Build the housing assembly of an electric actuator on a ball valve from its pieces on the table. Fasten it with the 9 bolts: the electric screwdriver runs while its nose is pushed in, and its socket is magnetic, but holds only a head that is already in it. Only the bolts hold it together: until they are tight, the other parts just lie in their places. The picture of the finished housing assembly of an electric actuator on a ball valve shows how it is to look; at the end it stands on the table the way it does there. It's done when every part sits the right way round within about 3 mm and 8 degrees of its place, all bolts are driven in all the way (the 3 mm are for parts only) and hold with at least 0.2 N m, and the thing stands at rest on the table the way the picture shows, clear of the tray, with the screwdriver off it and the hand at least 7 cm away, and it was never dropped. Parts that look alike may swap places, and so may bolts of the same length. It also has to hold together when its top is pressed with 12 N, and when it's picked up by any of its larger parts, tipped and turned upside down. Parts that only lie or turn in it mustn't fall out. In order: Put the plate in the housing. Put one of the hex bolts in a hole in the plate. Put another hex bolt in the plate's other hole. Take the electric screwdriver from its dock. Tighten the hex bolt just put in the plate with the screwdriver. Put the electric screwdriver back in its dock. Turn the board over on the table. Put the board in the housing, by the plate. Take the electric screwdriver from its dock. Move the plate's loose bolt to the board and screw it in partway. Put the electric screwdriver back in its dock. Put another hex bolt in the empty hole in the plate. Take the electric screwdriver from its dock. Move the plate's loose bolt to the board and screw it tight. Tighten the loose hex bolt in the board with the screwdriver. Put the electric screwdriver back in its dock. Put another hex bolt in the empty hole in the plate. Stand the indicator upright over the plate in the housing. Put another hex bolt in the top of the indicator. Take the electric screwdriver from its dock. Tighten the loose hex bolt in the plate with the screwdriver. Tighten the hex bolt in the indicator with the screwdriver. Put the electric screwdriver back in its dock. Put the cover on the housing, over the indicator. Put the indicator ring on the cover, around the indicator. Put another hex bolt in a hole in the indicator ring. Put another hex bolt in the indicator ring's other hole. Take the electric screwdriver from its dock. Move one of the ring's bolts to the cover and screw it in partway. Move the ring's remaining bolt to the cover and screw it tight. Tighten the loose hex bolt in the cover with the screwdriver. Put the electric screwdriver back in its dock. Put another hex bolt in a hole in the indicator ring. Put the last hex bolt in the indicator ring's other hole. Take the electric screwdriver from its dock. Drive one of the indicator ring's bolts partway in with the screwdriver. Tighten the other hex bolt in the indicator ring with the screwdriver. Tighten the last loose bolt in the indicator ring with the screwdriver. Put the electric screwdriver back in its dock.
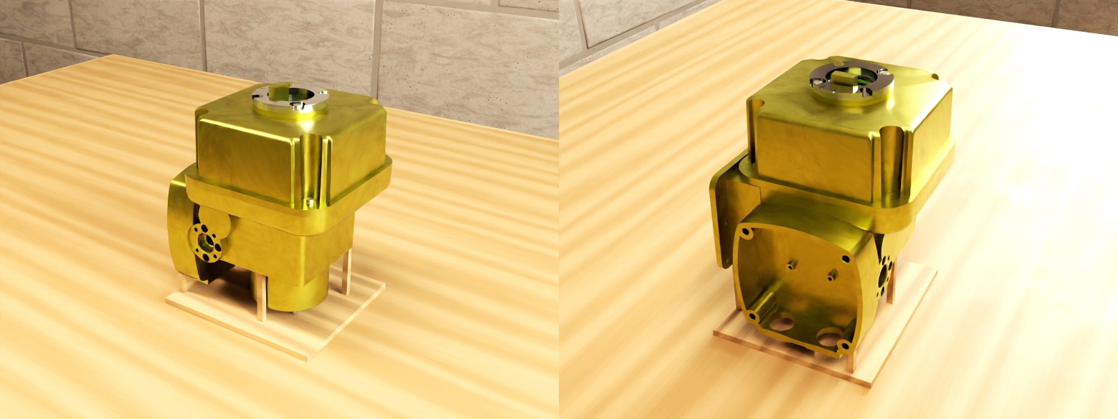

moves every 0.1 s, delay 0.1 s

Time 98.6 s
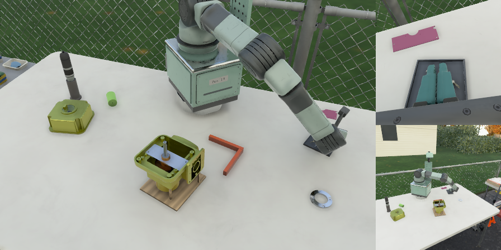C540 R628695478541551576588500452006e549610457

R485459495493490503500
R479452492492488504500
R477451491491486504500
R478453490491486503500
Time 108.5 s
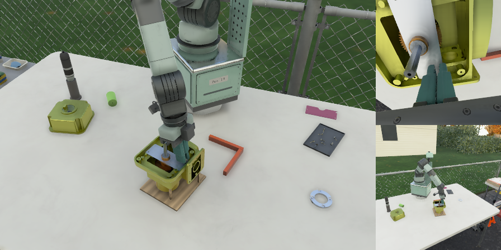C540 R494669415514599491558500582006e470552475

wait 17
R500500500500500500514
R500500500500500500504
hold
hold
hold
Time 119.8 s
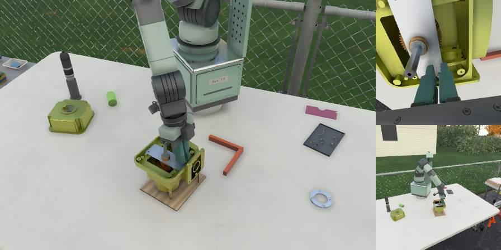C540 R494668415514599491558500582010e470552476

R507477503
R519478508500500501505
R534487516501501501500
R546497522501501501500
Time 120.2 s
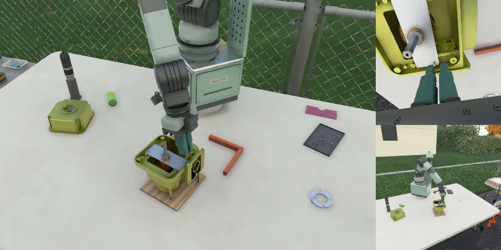C540 R498661416514599490558500582012e472547479

R549499523501501501500
R550499524501501501500
R549500524501501501500
R550500524501501502500
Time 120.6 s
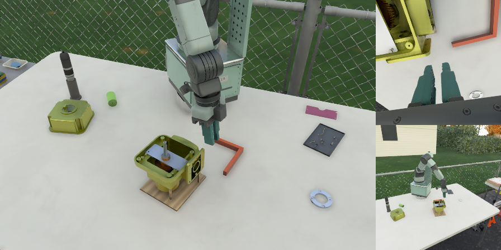C540 R518660426512599492559500581015e486540479

R551499524
R550499524502501501505
R551500524502501501500
R551501522501501501503
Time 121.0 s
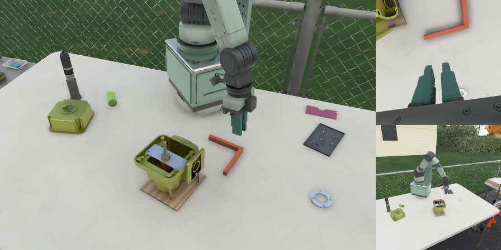C540 R538659435510599493560500580015e502537480

R549501520501501501500
R549500522501501501500
R548500523501501501500
R549500524501501501503
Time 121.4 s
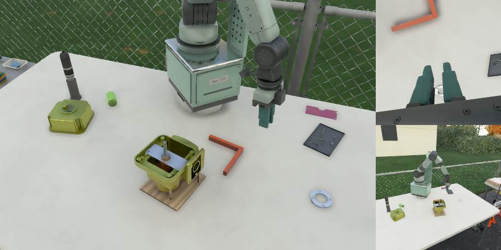C540 R559660444508600494561500579018e518536481

R548501524501501501500
R549501525501501501504e526509498
R550501524501501501500e521514493
R549503522501501501500e522517491
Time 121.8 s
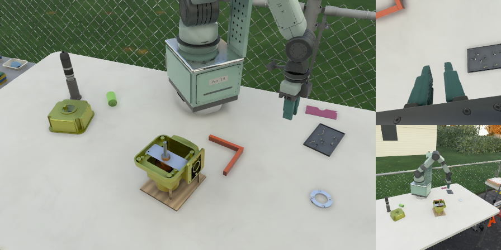C540 R580660454505600496563500578022e532538482

R547508521501501501500
R542515519502501501500
R536522517501501501505
R529530514501501501500
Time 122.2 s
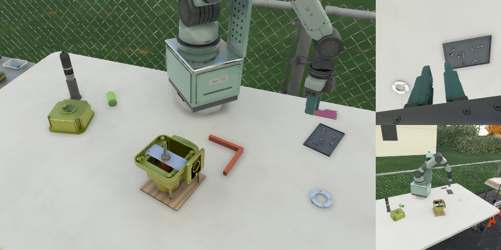C540 R599663463504600497564500577022e543545480

R524538512501500501497
R519544509501501501500
R517547508501501501500e527539491
R515545507e519541487
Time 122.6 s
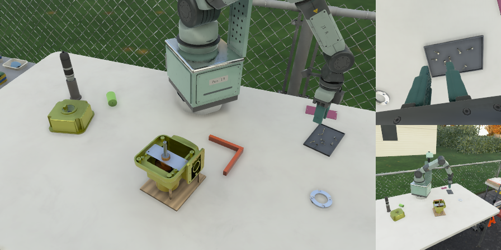C540 R610678468501600499565500576025e557558478

R512539506e514537488
R509528505500500500500e509527492
R505520503
R501511500e501511495
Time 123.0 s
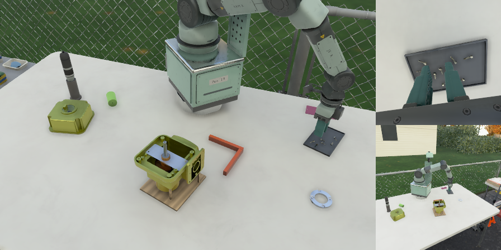C540 R615695471500600500565500576024e563573474

hold
hold
hold
R500500500
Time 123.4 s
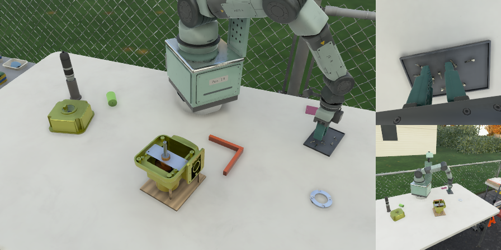C540 R615697471500600500565500576024e563576473

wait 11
R500500500500500500497
R500501500500499500500
R500502500500497500489
R499503499500493500500
R498504499500488500497
R498504499500488500500
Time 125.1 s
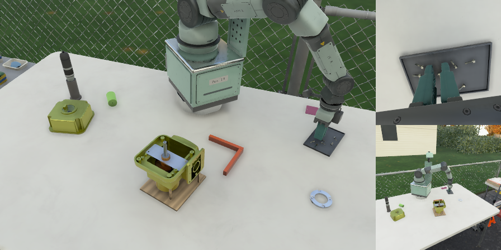C540 R615698471500600500561500579013e563576472

R499504500500491500500
R499503500500496500500
R499503500500498500500
R500503499
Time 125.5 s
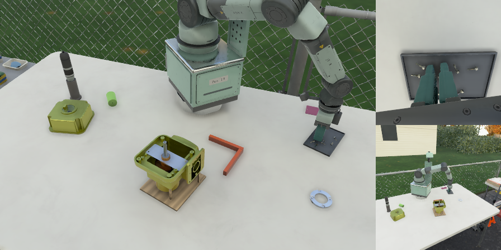C540 R615700471500600500551500586010e563578471

R501503500
R500503500
R500503500
R500503500
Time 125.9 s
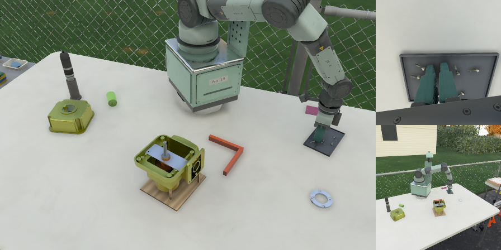C540 R615701470500600500550500587010e563579471

R500500500
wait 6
R500500500500500500490
hold
hold
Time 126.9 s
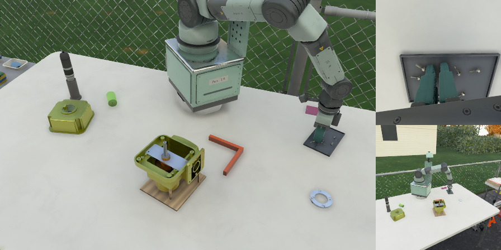C540 R615701470500600500550500587010e563579471

hold
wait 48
R500497500
R500490500
R498481500501503501500
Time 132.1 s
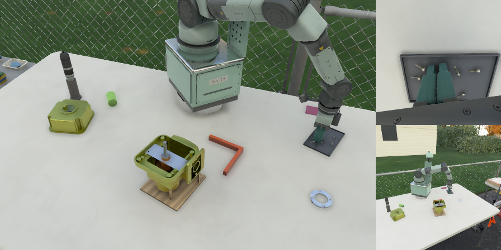C540 R615701470500600500550500587006e563579471

R495472499502509503500
R491465497503514504500
R487463496503517505500
R486464496504518505500
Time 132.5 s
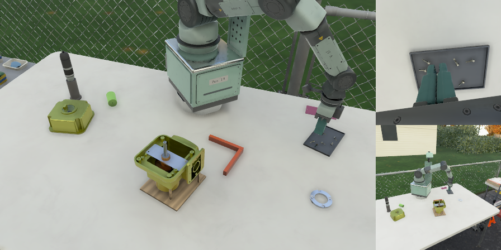C540 R613690470497600502560500580006e559571471

R486463497505518505500
R487462498505518504500
R487462499505518504500
R486462498505518504500
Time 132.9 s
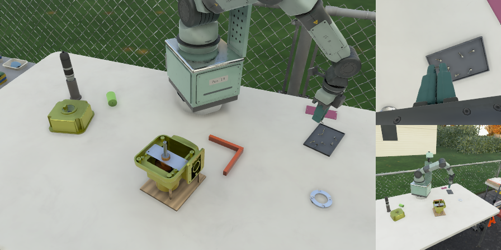C540 R607674469493599510578500562006e551561472

R486464498506518503500
R485465497506519503500
R484469497506518503500
R481474496506518502500e475487499
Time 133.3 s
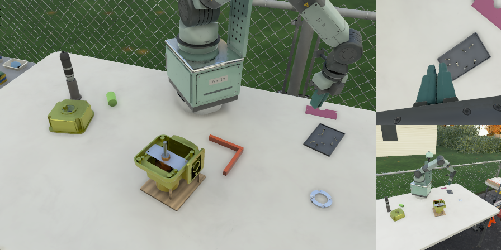C540 R601659468492598519592500539006e543552473

R477476496506518502500
R475480495507518501500
R473485493507518501500
R469492490506518501500
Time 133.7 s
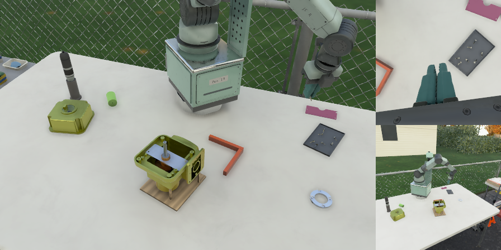C540 R592648466496595530599500514006e532546474

R466496489506518500500
R464498489506518500500
R463499489507519499500
R464500489506519499500
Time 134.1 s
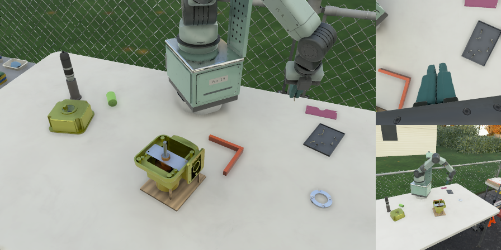C540 R578646462505592538599500487006e519543474

R464500490506518499500
R465499491506518498500
R465498490506518497500
R464499489506518497500
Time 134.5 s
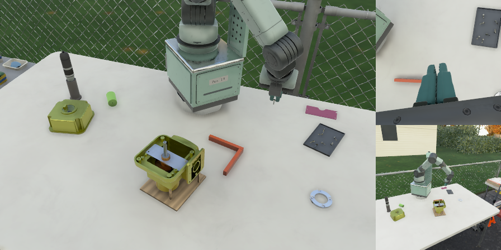C540 R563646458518589543592500461006e506541475

R464499488505518497500
R463500488505518497500
R465499488505518497500
R465499488505518496500e467504506
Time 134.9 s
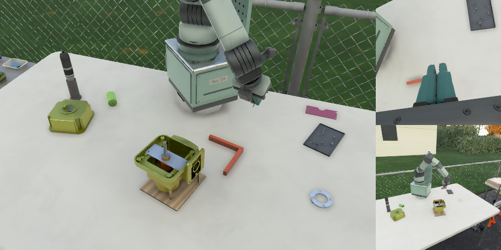C540 R548645453534584542579500438006e493541477

R465499487504518496500
R465499487504518495500
R466499487504518495500
R465499487504519495500
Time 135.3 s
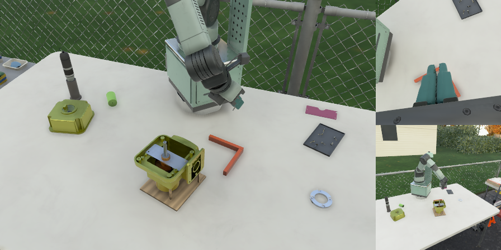C540 R534645448549579537560500420006e480542480

R466499487503518495500
R465499486502518494500
R465500486502518494500
R466500485502518494500
